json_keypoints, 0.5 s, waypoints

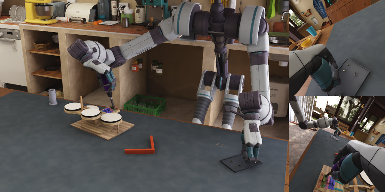R 639 -404 951, -9 24 -97, 27 94 21, 24, tips 21 35 153, 34 78 154, 9 82 154. L 753 330 788, 4 -2 -100, -88 -47 -3, 0, tips 24 -45 133, 27 -72 135, 8 -54 93. Base. Camera 2017 472 1547, -84 -41 -37, -44 90 0
{"right": {"points": [650.0, -432.5, 1067.1, 632.7, -424.8, 946.5, 644.8, -383.0, 955.7], "thumb": [21.4, 34.9, 153.1], "index": [33.7, 77.7, 154.1], "middle": [8.6, 81.9, 153.8]}, "left": {"points": [748.0, 331.7, 908.3, 744.2, 324.9, 788.2, 761.8, 334.4, 788.7], "thumb": [24.1, -44.9, 133.5], "index": [27.0, -71.6, 135.2], "middle": [8.4, -54.3, 92.7]}, "base": [0.0, 0.0, 0.000]}

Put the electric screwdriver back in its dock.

{"right": {"points": [650.4, -430.9, 1071.1, 633.4, -416.0, 952.3, 645.9, -389.6, 957.5], "thumb": [22.4, 56.9, 146.1], "index": [32.2, 69.7, 151.8], "middle": [8.6, 68.9, 148.8]}, "left": {"points": [747.7, 332.1, 908.5, 743.9, 325.3, 788.3, 761.5, 334.7, 788.9], "thumb": [24.2, -45.3, 133.1], "index": [27.0, -71.0, 135.5], "middle": [8.9, -54.9, 92.9]}, "base": [-0.2, 0.0, 0.000]}
